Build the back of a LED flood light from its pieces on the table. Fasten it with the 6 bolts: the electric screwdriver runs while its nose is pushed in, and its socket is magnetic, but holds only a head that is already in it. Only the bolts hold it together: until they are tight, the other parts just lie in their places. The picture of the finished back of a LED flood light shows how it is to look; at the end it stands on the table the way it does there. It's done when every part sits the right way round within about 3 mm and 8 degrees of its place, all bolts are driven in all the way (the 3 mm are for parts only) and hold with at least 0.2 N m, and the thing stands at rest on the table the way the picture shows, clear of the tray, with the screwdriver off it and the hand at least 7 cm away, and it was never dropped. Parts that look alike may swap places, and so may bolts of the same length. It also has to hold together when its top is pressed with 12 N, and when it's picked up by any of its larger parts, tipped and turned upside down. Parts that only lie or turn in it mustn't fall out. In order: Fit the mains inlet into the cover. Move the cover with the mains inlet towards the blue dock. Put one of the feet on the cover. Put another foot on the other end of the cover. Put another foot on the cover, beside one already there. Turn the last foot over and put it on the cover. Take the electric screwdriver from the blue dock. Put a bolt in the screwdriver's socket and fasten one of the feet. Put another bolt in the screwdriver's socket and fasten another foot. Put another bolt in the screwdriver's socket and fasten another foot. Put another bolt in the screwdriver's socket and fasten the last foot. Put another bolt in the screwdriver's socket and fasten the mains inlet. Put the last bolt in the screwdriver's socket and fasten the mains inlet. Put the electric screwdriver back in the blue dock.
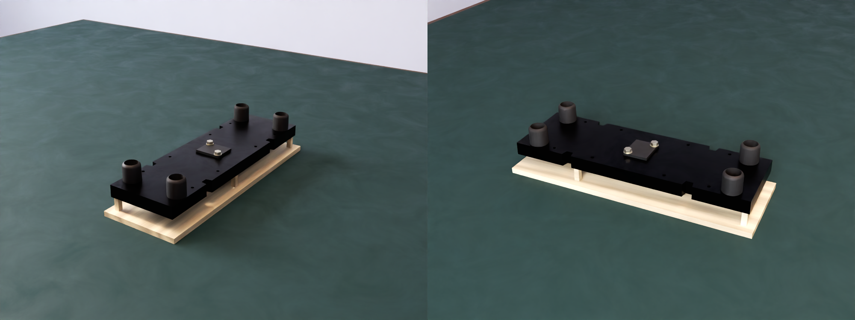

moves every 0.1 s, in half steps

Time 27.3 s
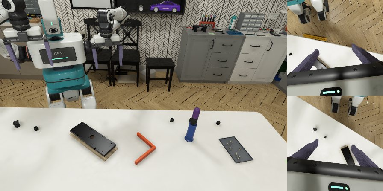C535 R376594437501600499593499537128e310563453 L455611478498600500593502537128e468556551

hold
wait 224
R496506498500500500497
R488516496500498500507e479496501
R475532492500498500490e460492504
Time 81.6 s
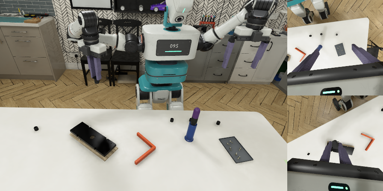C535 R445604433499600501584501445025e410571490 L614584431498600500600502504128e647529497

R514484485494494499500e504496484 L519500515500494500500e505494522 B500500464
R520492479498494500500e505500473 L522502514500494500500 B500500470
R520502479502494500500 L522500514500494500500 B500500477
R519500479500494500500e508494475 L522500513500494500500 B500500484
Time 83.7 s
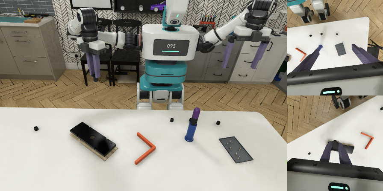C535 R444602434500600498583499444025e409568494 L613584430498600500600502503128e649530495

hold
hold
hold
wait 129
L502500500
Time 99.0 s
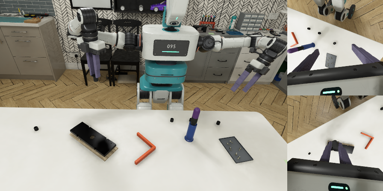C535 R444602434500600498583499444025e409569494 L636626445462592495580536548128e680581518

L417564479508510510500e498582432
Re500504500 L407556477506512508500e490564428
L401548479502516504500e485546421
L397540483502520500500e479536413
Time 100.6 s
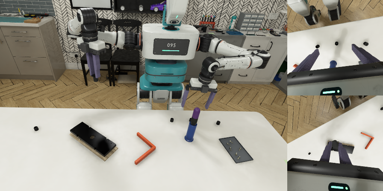C535 R444602434500600498583499444025e409568494 L579652440490599504599510500128e655587461

L496506500492506490500e479478481
Re500500500 L498502500494506492500
L500504500496504494500e488486492
hold
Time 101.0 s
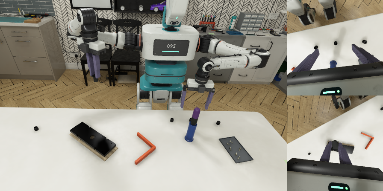C535 R444602434500600498583499444025e409569494 L578653439497600500600503496128e651584457

hold
hold
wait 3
L500500500
R500502498 L500502500500500500466
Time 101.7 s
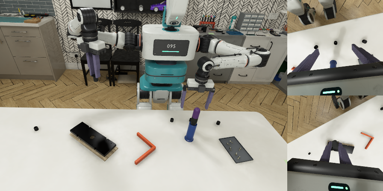C535 R444602434500600498583499444025e409569494 L578653439497600500600503496128e651583457

R498510492 L500512500
R499524482500500502500 L500526500500500500460
R495546466498500504500 L500544500502500500460
R494564452498502506500 L498558498502500500470
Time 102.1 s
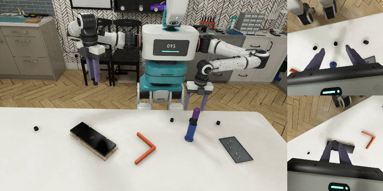C535 R444608430498600498583500444025e409569492 L578658440497600501600503496074e651586457

R492574444498502506500 L500552498
R492578442496500508500e509498472 L500536500
R492578438496500508500 L500518500
R494580436496502508500 L500506500
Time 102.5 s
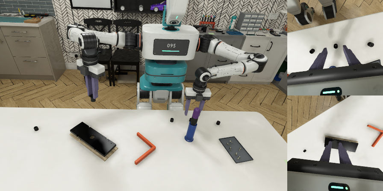C535 R442624417493600497582504444025e412569485 L578666439497600501600503496062e650590457

R494582436496502506500
R496580436496502506500
R494580438496502508500
R494582438496500508500e530510451
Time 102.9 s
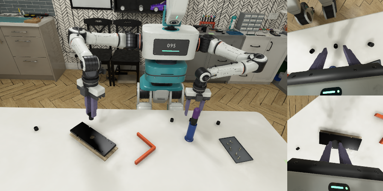C535 R441642404487599496581508442025e417571474 L578667439497600501600503496062e650590457

R496580452496500504500
R495572468496500502500
R499556484496500502500
R500538496
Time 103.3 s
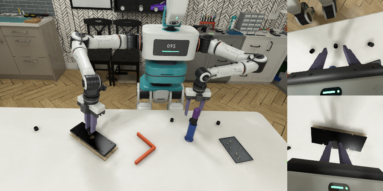C535 R440658396485599494581509442025e421575467 L578667439497600501600503496062e650590457

R502518500
R502506500
hold
hold
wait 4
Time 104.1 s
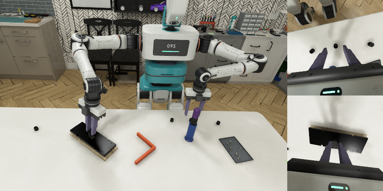C535 R440660396485599493581509442025e421576467 L578667439497600501600503496062e650590457

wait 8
R500502500
R504506500500502500500
R506508498
R504508500
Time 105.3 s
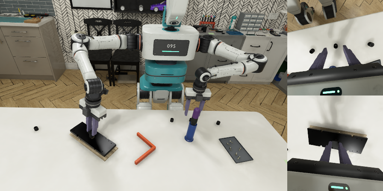C535 R441661396485599494580509441025e422576466 L578667439497600501600503496062e650590457

R502508500
R502508502
hold
R504500502
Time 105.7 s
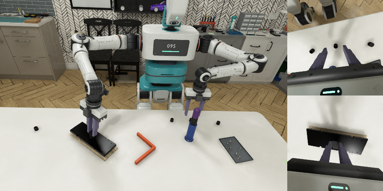C535 R442662396484599493580509441025e422576466 L578667439497600501600503496062e650590457

R504500502502500498500
R502502502502500496500
R500504502502500492500
R498504502504500488500
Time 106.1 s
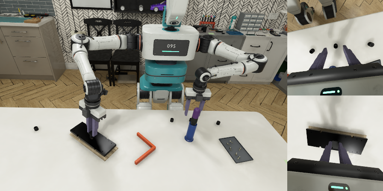C535 R441662396487599494581507441025e421577466 L578667439497600501600503496062e650590457

R498504500504500486500
R496506500505502484500
R496506500504502486500
R496508502502500490500
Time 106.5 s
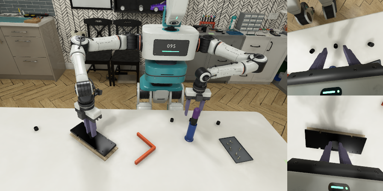C535 R441664396498600498581500441025e421579467 L578667439497600501600503496062e650590457

R496508502
R498510502502500498500
R498512502
R498512502
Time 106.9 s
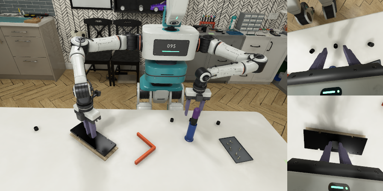C535 R440666396501600498581498441025e420580467 L578667439497600501600503496062e650590457

R498512502
R500512500
R500512500
R500510500
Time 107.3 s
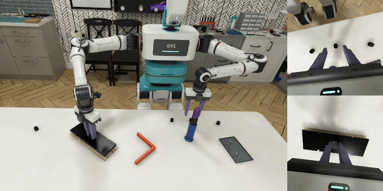C535 R440668396500600499581499441025e421581466 L578667439497600501600503496062e650590457

R498510500e502496496
hold
hold
hold
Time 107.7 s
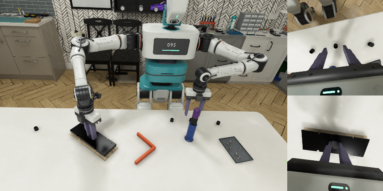C535 R440669396500600498581499441025e421580466 L578667439497600501600503496062e650590457

hold
R498504500500500502514
R500502500500500502512
R500500500500500500500
hold
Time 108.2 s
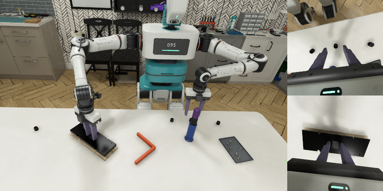C535 R440669396500600498581499441039e421580466 L578667439497600501600503496062e650590457

R500500498
hold
hold
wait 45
R500498500
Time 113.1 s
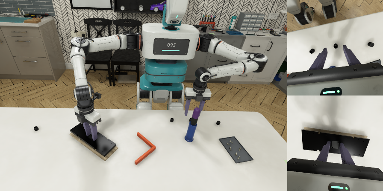C535 R440669396500600498581499441037e421580466 L578667439497600501600503496062e650590457

R500486502
R498470502500500500505
R498450502500504500500
R500438500500514500517
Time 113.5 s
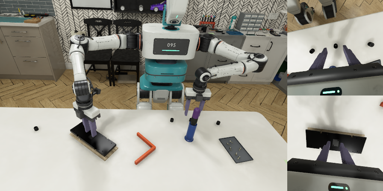C535 R440661396500600498579499439037e420578467 L578667439497600501600503496062e650590457

R502446500500542500500
R502466500500570500533
R500482500502584500500e502486498
R500486498502586500515
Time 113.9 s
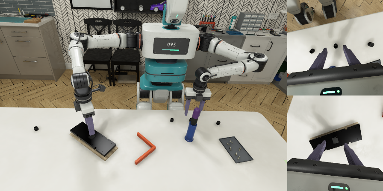C535 R439653397499600499538499408080e420575468 L578666439497600501600503496062e650589457

R500490500500586500500
R500490500500588500516
R500488500500588500500
R500490500500584500510e504490500
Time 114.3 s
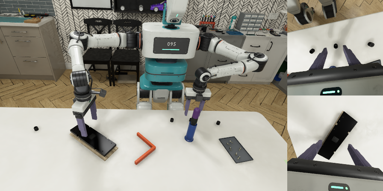C535 R439651398498600499474499403111e420574468 L578667439497600501600503496062e650589457

R500504500500574500500
R500518500500560500500
R500528500500534500500
R498530500
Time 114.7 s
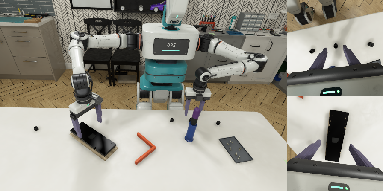C535 R439655398498600500441499419112e420574468 L578666439497600501600503496062e650590457

R500518500
R500506500500500500500
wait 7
R500502500500500500503
R500512500
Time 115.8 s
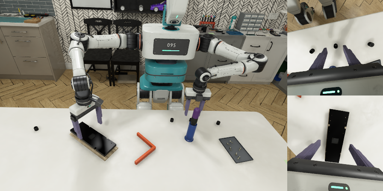C535 R439657398498600500441499419112e420575467 L578667439497600501600503496062e650590457

R500524500500500500492
R500538500
R500548500500500500484
R500550498
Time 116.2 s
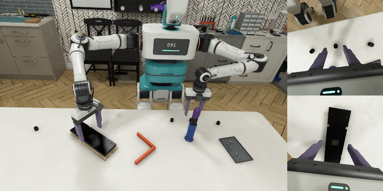C535 R439665398498600500441499419099e421578466 L578667439497600501600503496062e650590457

R500546498498500500500
R502532500
R500518500e504500496
R500508500
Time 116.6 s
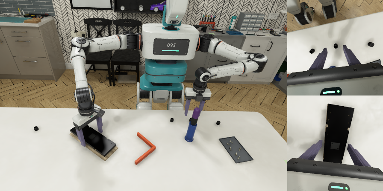C535 R439672398498600500441499419099e422580465 L578667439497600501600503496062e650590457

R500502500
hold
R500502500500500500460
R500502500500500500460
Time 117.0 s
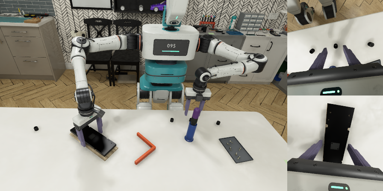C535 R439673398498600499441498419099e422580465 L578666439497600501600503496062e650590457

R500500500500500500460
R500500500500500500460
R500500500500500500490
R500500500500500500490
R500500500500500500490
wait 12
R500496500
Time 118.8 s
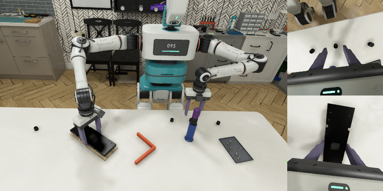C535 R439673398498600500441498419080e422580465 L578667439497600501600503496062e650590457

R500484500
R502466500
R512448506500496500500
R523444517500492500500
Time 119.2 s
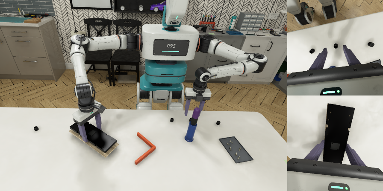C535 R441665399498600500443498418080e421578466 L578667439497600501600503496062e650590457

R543464531500486500500
R561488546500480500500
R572500552500478500500
R574500552502478498500
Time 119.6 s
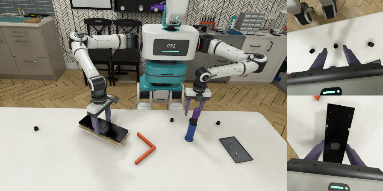C535 R454663409498600499456498410080e419575470 L578667439497600501600503496062e650590457

R574498550502478498500e504488498
R572496548500478500500
R572496550500478500500
R574496550502476498500
